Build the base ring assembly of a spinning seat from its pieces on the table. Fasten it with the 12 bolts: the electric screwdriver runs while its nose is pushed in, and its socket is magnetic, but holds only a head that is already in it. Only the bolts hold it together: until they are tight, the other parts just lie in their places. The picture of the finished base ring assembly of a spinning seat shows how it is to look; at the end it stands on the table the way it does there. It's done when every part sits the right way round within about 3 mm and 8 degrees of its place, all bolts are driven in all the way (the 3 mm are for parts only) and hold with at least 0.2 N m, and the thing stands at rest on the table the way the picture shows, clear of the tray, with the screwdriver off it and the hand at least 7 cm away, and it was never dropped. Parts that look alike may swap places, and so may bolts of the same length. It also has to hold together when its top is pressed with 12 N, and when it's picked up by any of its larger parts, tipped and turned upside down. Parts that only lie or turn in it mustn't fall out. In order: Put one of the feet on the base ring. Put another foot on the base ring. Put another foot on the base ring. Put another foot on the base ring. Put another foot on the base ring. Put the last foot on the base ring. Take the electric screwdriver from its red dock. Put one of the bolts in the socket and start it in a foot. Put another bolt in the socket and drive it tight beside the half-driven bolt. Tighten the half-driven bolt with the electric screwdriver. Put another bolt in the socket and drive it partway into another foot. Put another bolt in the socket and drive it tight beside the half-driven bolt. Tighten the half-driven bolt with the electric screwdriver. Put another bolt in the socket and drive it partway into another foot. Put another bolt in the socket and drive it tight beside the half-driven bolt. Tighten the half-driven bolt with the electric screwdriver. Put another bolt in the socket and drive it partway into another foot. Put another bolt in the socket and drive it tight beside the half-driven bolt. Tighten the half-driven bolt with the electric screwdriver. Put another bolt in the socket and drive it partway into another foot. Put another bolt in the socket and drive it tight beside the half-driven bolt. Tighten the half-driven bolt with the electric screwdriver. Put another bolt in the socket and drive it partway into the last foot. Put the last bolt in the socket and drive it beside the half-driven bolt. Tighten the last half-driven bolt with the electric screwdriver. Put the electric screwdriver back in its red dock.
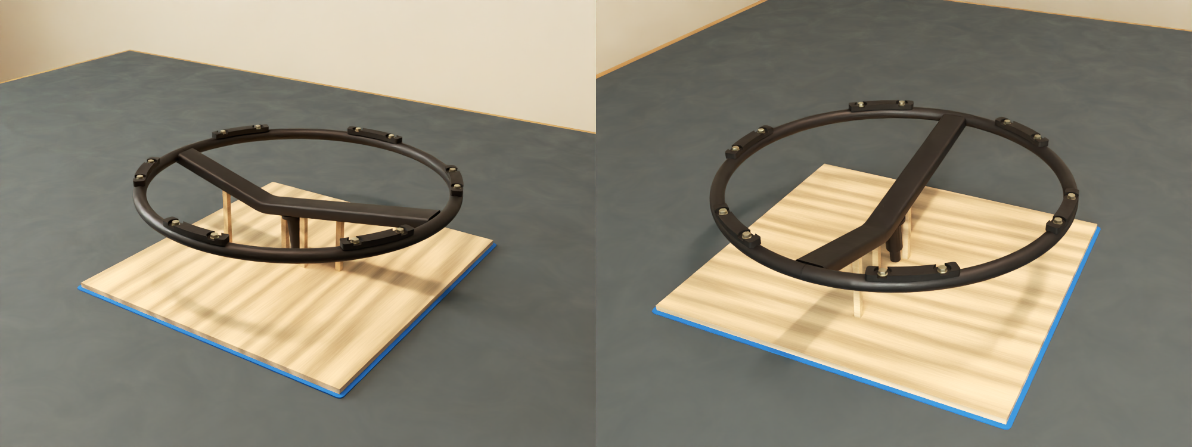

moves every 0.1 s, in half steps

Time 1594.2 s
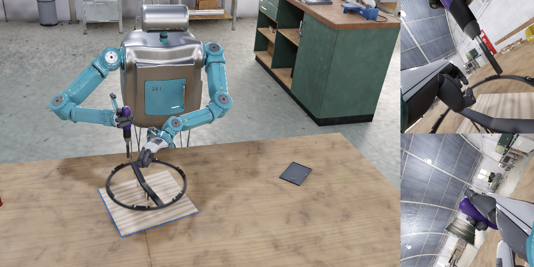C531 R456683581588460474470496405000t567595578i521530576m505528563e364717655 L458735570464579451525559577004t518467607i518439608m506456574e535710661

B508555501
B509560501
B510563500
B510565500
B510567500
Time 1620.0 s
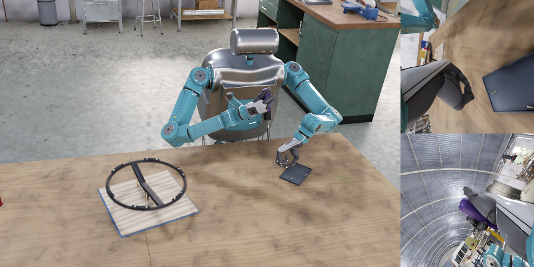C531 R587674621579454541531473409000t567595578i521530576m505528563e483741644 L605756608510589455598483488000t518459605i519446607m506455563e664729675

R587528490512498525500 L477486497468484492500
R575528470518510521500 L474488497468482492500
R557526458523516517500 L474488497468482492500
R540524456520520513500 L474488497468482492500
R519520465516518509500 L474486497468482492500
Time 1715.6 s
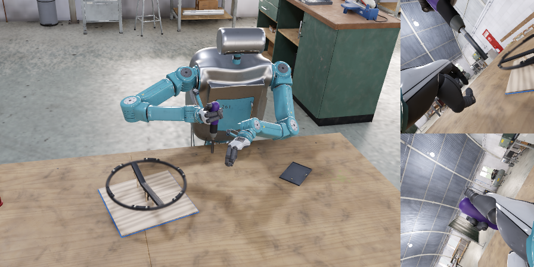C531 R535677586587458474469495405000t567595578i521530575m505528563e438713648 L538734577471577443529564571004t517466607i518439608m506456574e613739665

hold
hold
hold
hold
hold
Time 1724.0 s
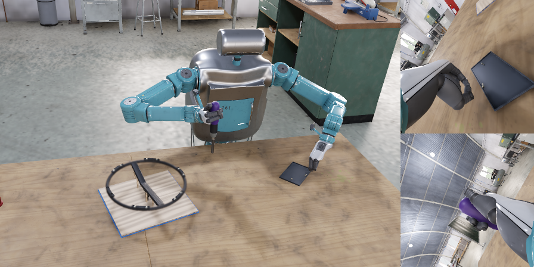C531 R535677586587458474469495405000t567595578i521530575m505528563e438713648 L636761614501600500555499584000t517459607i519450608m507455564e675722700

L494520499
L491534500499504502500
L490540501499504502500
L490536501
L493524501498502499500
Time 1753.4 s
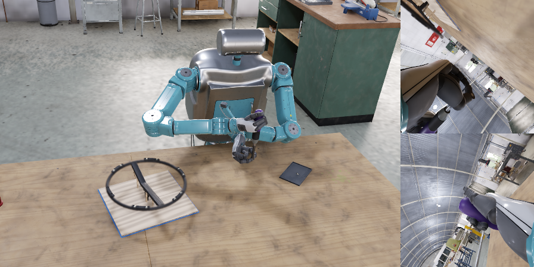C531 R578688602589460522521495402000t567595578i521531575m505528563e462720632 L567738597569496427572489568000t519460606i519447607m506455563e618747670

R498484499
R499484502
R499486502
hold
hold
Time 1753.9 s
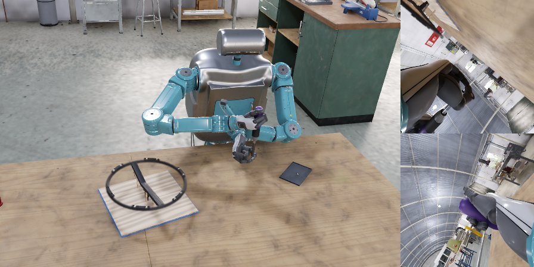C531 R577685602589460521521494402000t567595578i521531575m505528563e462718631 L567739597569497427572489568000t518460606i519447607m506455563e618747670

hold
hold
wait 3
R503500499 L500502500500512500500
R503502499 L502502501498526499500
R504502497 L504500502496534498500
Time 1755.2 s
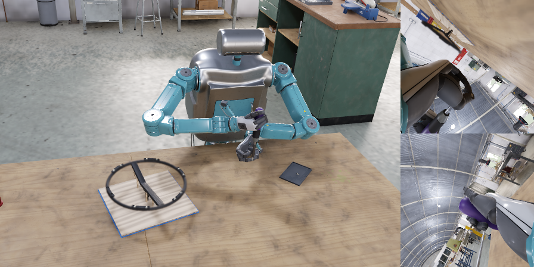C531 R578686602589460521521494402000t567595578i521531575m505528563e463719631 L566739597530493405594488531000t518459606i519447607m506455563e640742674

R500500500 L503498499500522500500
L500500500500510500500
hold
hold
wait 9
R499500502
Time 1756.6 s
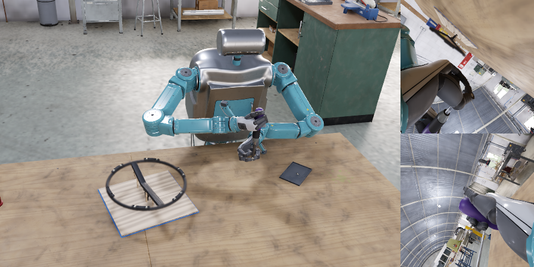C531 R578686602589460521521494402000t567595578i521531575m505528563e463719631 L566739597523493403596488524000t518459606i519447607m506455563e645740675

R499504502
R499510502
R502512501 Li501503499
R504514502
R504516500e504508502
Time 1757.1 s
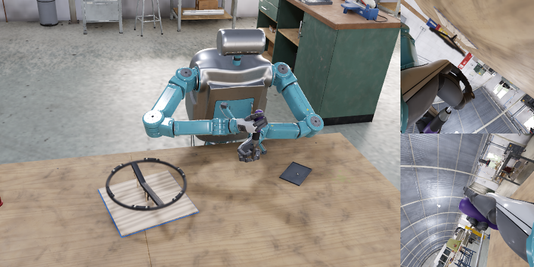C531 R578689602589460522521494402000t567595578i521531575m505528563e463721632 L566739597523493403596488524000t520459606i520447607m506455563e645740675

R503518499 Lt498497498i500504498
R502512501
R499502502
R499494502 Lt499496498
R497488501
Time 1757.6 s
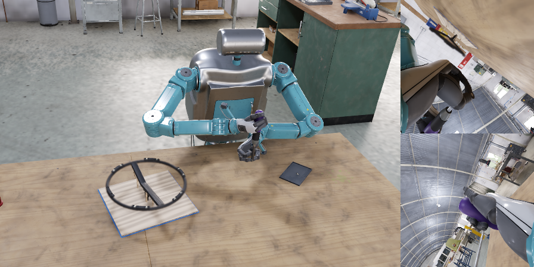C531 R578689602589461522521494402000t567595578i521530575m505528563e463720632 L566739597523493403596488524000t519459606i519448606m506455563e645740676

R497488501
R497486501
R497484501 Lt499498499i500502500m500500501
R500484500 Lt500497498
R500488500 L500504500i501503499
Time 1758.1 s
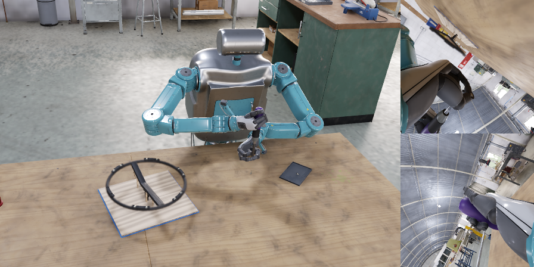C531 R578685602589460522521494402000t567595578i521531575m505528563e462718631 L566738597523493403596488524000t518459606i519448607m506455563e645740675

Lt500496498
R500502500 L500498500
Lm500500499
hold
hold
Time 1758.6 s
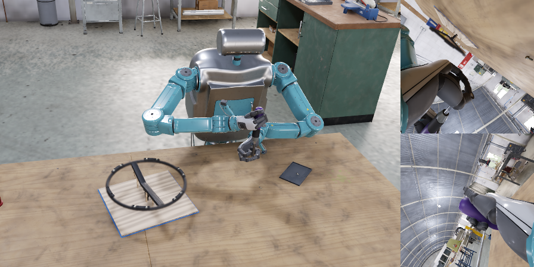C531 R578686602589460521521494402000t567595578i521531575m505528563e462718631 L566738597523493403596488524000t518459606i520448607m506455563e645740675

hold
hold
hold
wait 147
B499498500
B495491500
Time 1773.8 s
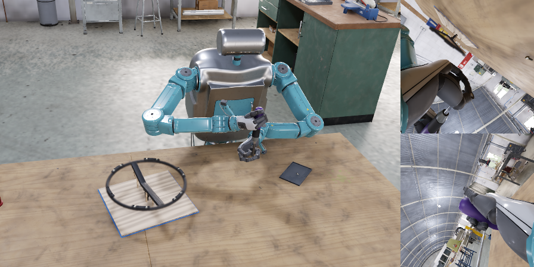C531 R578686602589460521521494402000t567595578i521531575m505528563e462718631 L566738597523493403596488524000t518459606i520448607m506455562e644740675

B488480500
B482468500
B477459500
L497500501 B473453500
B470449500
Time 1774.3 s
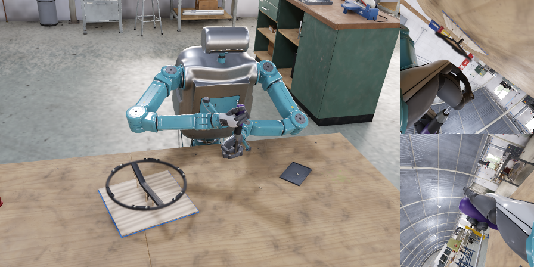C531 R557686608589460521521494402000t567595578i521531575m505528563e442718637 L545738602523493403596488524000t518459606i520448607m506455562e624740681

B469447501
B470448501
B472451500
B476457500
B480464500
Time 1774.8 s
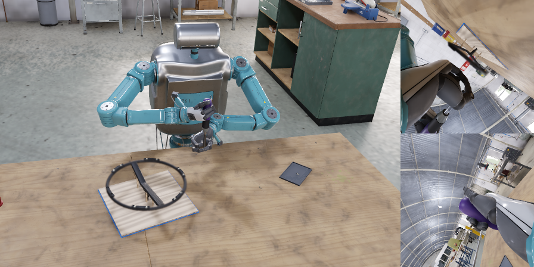C531 R526685617589460522521494402000t567595578i521531575m505528563e411718645 L514738611523493403596488524000t518459606i520448607m506455562e593740690

B485474500
B491485500
hold
hold
hold
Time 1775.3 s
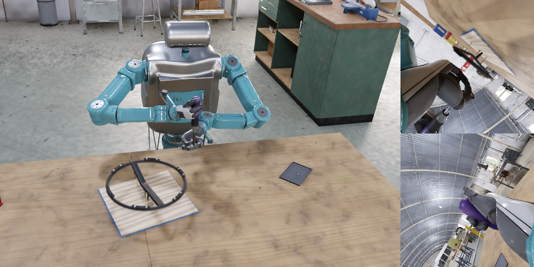C531 R518686619589460522521495402000t567595578i521531575m505528563e402718648 L506738613523493403596488524000t518459606i520448607m506455562e584740692

hold
hold
hold
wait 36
Lt500493496i500505497m500500501
L499504502t502487491i502512492m500500502
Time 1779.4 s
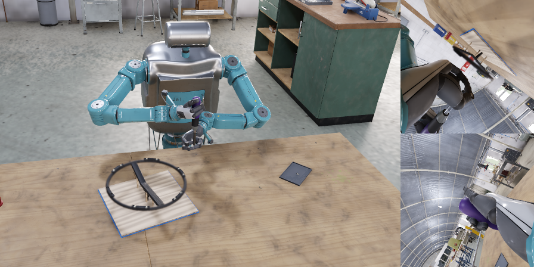C531 R518686619589460522521494402000t567595578i521531575m505528563e402718648 L506738613523493403596488524000t518458606i520449607m506455563e584740692

L499506506t503480485i504518486
L496508516t504479484i505519485
L495508527m500500499
L497506535501496503500t504479484
L502498535499492506500
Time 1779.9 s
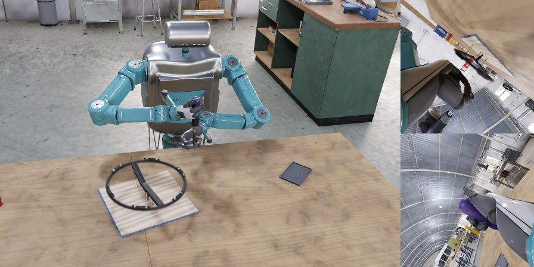C531 R518686619589460522521494402000t567595578i521531575m505528563e402718648 L505740618524493403596489525000t518458606i519449607m506455563e584743694

L513484525499486511500t502486490i503512491m500500502
L526472514499480515500t500499498i500499498m500501505
L538462505498476520500t500508500i499491500m500501506
L547456498498472524500t500509501i499491501
L552454496497470526500e489506499
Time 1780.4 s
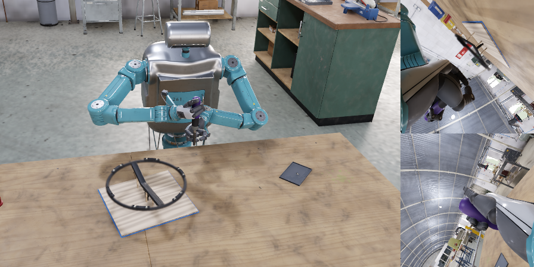C531 R518686619589460522521494402000t567595578i521531575m505528563e402718648 L514733622542497409591504542000t518463606i519442607m506456569e582747697

L554456497497470526500m500500502
L555458500495470527500t500501500m500500502
L555460503495472527500m500500502
L556462505496472528500m500500502
L557462508495472527500m500500502e490502497
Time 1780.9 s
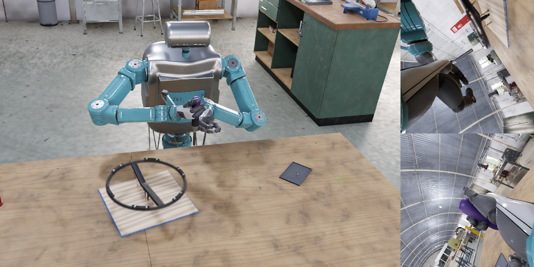C531 R518686619589460522521494402000t567595578i521531575m505528563e402718648 L529722623564508423573526563004t518467606i518439608m506456572e579749697

L559466509495472527500m500500502
L561468508494472528500m500500502
L561472508494472528500
L562476511492474527500
L562478511492474527500e500500500
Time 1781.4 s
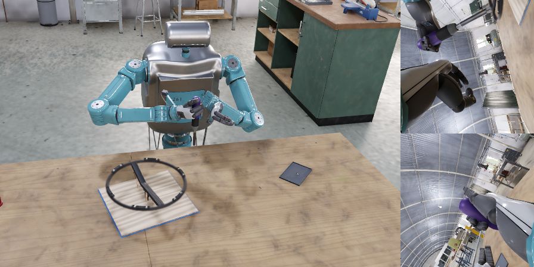C531 R518686619589460522521494402000t567595578i521531575m505528563e402718648 L546715626577523440546546576004t518467606i518439608m507457574e578750697

L562480511492474527500
L561482513492474527500
L560486514492474527500
L561488513492472527500
L561492510492474527500e484508500
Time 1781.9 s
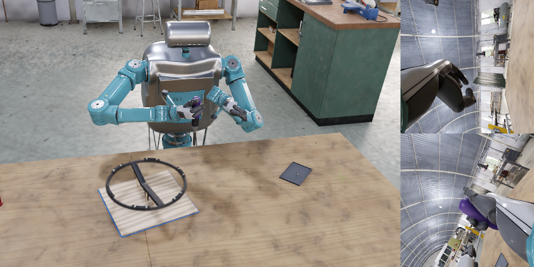C531 R518686619589460522521494402000t567595578i521531575m505528563e402718648 L563711630581540457513560579004t518467606i518439608m506457574e577750697

L561496508490474527500e478514504
L561500508490474527500
L559504509490474527500
L559504509490472527500
L557508508490472527500
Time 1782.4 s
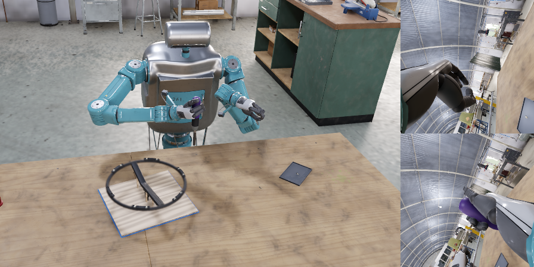C531 R518686619589460522521494402000t567595578i521531575m505528563e402718648 L579712633577557472478565572004t518467606i518439608m507457574e573752697

L558512506490474527500
L559516505490474527500
L555518503490472527500
L552522501488472526500e500496496
L550524500489472524500
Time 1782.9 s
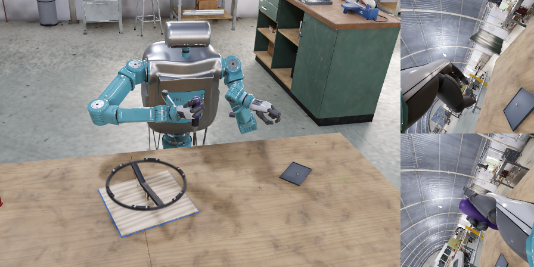C531 R518686619589460522521494402000t567595578i521531575m505528563e402718648 L594717635566573483446562556004t518467606i518439608m507457574e572752697

L551528498491472525500
L548530496491472525500
L543532496489472524500
L541534495489472524500
L539538491492470523500
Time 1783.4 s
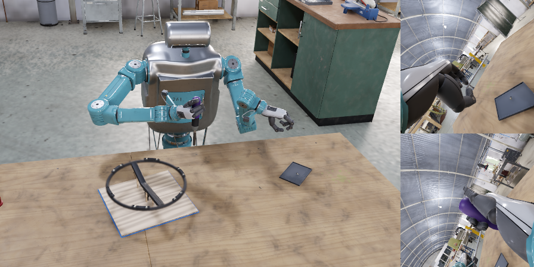C531 R518686619589460522521494402000t567595578i521531575m505528563e402718648 L606726634551585492421551533004t518467606i518439608m506457574e570751694

L537540490492470523500
L534542491492470523500
L533546490492470523500
L530548487493470521500
L527550483495470522500
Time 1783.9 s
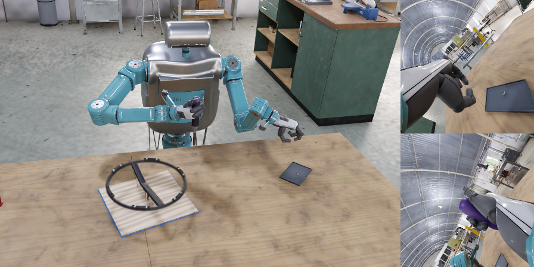C531 R518686619589460522521494402000t567595578i521531575m505528563e402718648 L614738632533594498406533505004t518467606i518439608m507457574e567748690

L524552481495470522500
L521556482496468520500
L518558480496468520500
L514554478498468520500
L510548481499472518500
